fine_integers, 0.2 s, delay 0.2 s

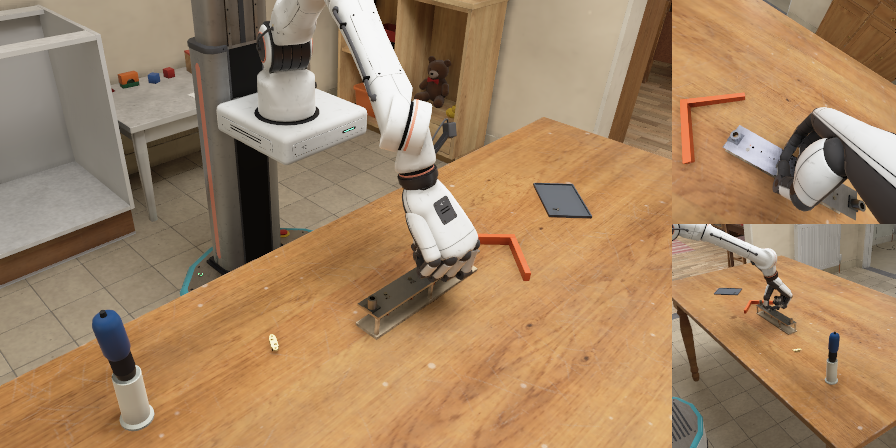R 711 -198 51, -31 14 -94, 95 -1 -31, 0, tips 25 56 154, 26 75 157, 10 63 93, -14 60 83, -31 58 75. Base. Camera 1214 -942 717, -60 59 -55, 69 72 1
71148,-19813,5091,-20235,-19561,1815,0,2470,5577,15431,2634,7545,15690,961,6268,9280,-1441,5975,8270,-3101,5831,7521,0,0,0

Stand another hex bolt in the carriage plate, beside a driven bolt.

71024,-19776,4987,-20233,-19560,1814,0,2545,5950,15239,2652,7214,15615,956,6277,9283,-1486,5933,8284,-3050,5830,7513,-3,-8,-1
